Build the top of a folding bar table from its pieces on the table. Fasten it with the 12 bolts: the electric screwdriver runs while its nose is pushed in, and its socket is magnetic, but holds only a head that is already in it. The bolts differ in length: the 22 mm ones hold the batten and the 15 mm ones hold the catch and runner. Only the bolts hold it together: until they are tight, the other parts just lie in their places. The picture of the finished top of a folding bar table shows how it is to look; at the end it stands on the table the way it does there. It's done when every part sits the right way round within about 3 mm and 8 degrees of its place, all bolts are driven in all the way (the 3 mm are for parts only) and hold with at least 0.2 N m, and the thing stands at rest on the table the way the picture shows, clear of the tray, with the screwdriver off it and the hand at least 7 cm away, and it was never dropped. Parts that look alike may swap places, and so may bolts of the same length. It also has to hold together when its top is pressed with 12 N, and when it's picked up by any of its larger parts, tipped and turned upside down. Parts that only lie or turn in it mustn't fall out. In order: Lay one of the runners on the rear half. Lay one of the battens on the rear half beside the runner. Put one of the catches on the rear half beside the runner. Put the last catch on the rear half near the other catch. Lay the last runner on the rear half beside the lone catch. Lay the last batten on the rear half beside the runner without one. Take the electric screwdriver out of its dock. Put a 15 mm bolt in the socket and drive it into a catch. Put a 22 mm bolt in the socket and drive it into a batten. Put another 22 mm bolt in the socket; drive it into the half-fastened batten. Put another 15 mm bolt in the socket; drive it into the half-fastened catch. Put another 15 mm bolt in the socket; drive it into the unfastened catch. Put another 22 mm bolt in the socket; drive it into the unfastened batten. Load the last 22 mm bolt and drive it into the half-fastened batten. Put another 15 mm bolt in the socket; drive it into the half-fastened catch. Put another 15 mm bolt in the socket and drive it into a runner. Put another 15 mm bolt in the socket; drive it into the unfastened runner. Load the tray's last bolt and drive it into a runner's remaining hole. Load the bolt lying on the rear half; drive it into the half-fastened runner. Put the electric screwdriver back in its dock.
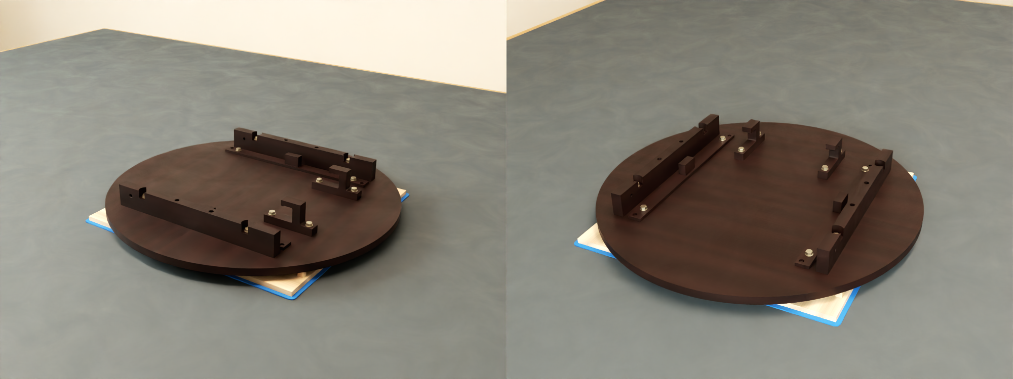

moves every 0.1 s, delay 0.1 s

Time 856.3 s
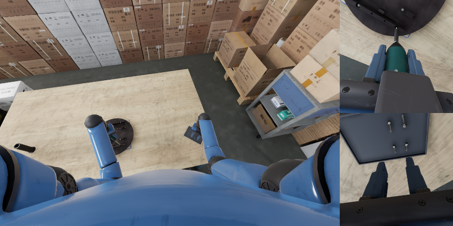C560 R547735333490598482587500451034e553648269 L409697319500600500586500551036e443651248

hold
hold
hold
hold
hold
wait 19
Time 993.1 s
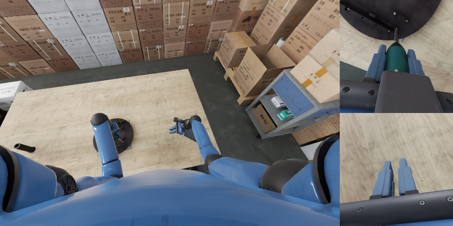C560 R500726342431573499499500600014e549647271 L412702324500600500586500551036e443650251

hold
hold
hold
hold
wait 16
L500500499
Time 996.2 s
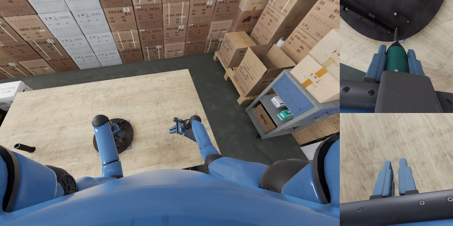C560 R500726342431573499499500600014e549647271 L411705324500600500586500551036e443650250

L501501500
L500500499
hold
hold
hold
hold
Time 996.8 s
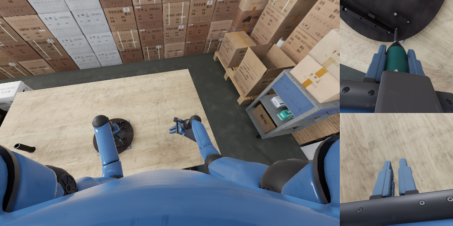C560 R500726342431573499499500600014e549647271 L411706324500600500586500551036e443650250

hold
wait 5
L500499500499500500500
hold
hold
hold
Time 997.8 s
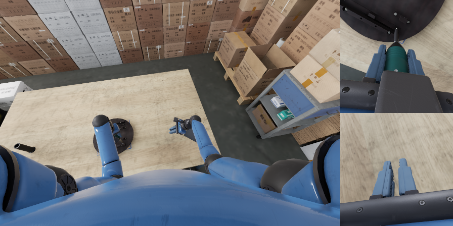C560 R500726342431573499499500600014e549647271 L411706324500600500586500551036e443650250

L500501499
L500503499
L500503500
L501503500
L501502500
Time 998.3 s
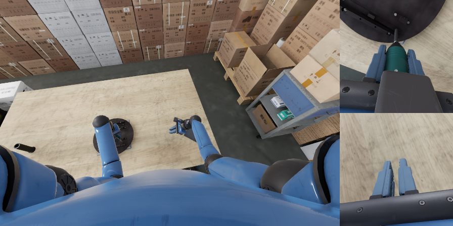C560 R500726342431573499499500600014e549647271 L411707324500600500586500551036e443650251

L500503499
L500504499
L500504499
L500504499
hold
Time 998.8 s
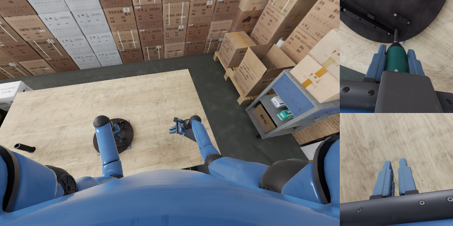C560 R500726342431573499499500600014e549647271 L411708324500600500586500551036e442650251

hold
hold
hold
hold
hold
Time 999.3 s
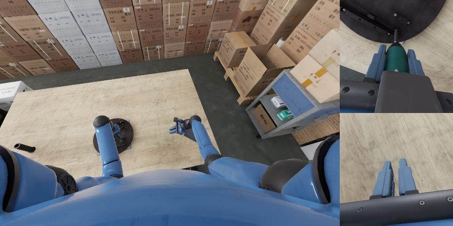C560 R500726342431573499499500600014e549647271 L411708324500600500586500551036e442650251

L500503499
hold
hold
hold
hold
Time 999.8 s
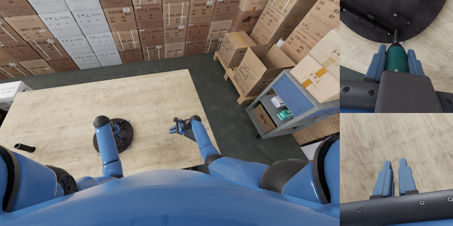C560 R500726342431573499499500600014e549647271 L411708324500600500586500552036e442650251

L500503499
hold
hold
L500503499
hold
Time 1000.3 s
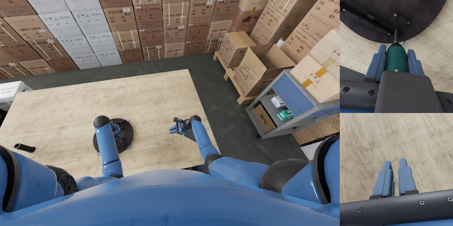C560 R500726342431573499499500600014e549647271 L411708324500600500586500551036e442650251

hold
hold
L500503499
hold
L500503499
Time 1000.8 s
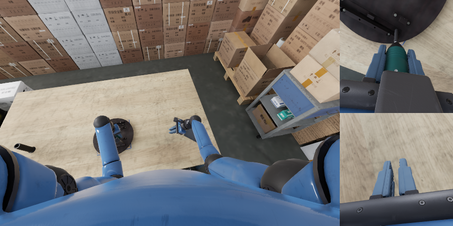C560 R500726342431573499499500600014e549647271 L411709324500600500586500552036e442650251

hold
hold
L500503499
hold
L500503499
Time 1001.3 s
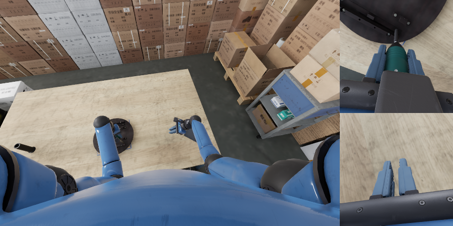C560 R500726342431573499499500600014e549647271 L411709324500600500586500552036e443650251

hold
hold
L500504500
hold
L500503499
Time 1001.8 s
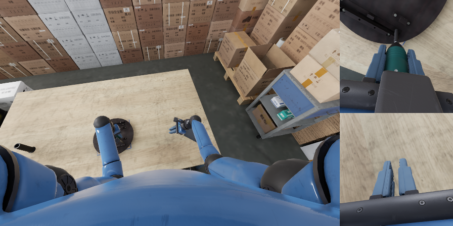C560 R500726342431573499499500600014e549647271 L411709324500600500586500552036e442650251

hold
hold
L500503499
hold
hold
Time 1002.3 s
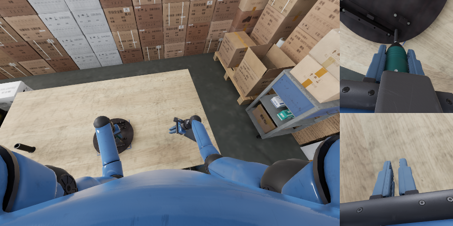C560 R500726342431573499499500600014e549647271 L411709324500600500586500552036e442650251

hold
L500504499
hold
hold
hold
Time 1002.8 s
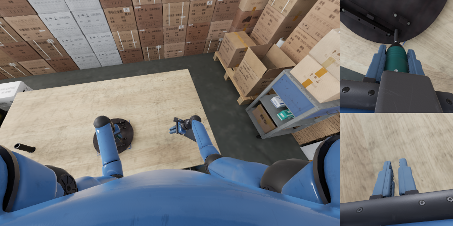C560 R500726342431573499499500600014e549647271 L411709324500600500586500552036e442650251

hold
hold
hold
hold
L500504499
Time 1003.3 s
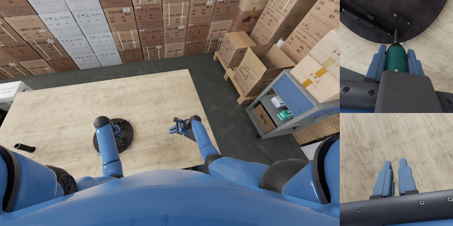C560 R500726342431573499499500600014e549647271 L411709324500600500586500552036e442650251

hold
hold
hold
hold
hold
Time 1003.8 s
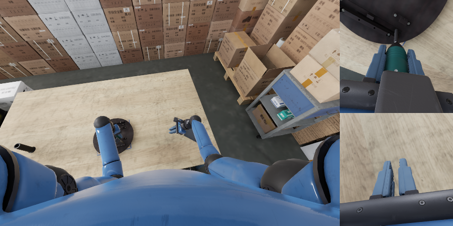C560 R500726342431573499499500600014e549647271 L411710324500600500586500552036e442650251

hold
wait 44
R499500500500499500500
R501500500500496499500 L500502499
R503499501500493498520 L500499499
R505497501501487497500 L500494499
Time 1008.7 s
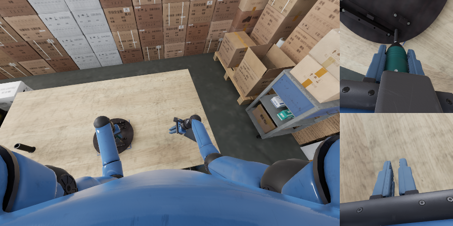C560 R500725342432574495493500600014e549647274 L411709324500600500586500551036e442650251

R506497500501481496500 L500489499
R509496501501476495500 L500482499
R512495501502473494500 L500480500
R513495501503471493500 L500483500
R513496501504469493500 L500487500
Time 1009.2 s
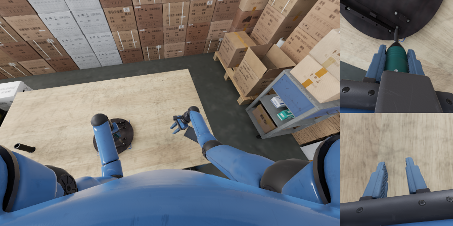C560 R506723342448580470450499586034e546641288 L411701324500600500586500551036e442650251

R513496503505468494500 L500493500
R514496504505469494500
R513497504506470495500 L500499499
R513497504506471496500
R513498504506472497500
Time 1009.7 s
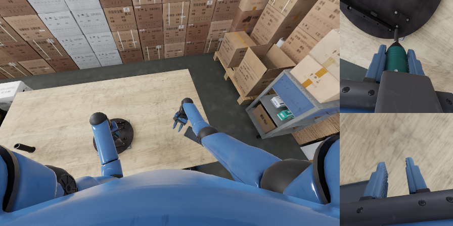C560 R512722344476587458413499549034e542634298 L411700323500600499586500551036e443650251

R513498505507472498500
R513499505507471498500
R512499506507469499500
R512500507508469500500
R512501507508469501500
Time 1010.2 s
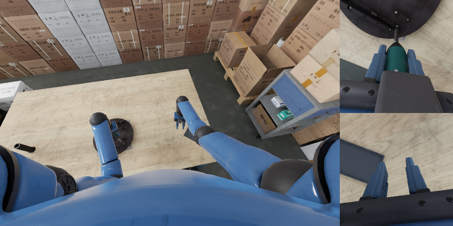C560 R519721347501593464400499494034e539633299 L411700324500600500586500551036e443650251

R512502507507470501500
R510503507507471502500
R509503507506472503500
R509503506506472504500
R510504507506471505500
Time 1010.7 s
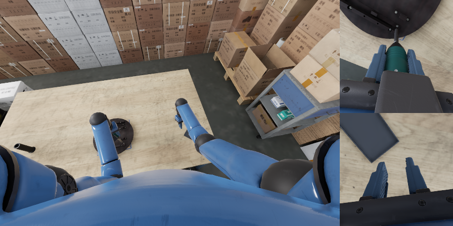C560 R525723351513597481419499442034e539638291 L411700324500600500586500551036e443650251

R510505507505469505500
R509505507505469506500
R509506507504469506500
R508506507503470506500
R507505506502471507500
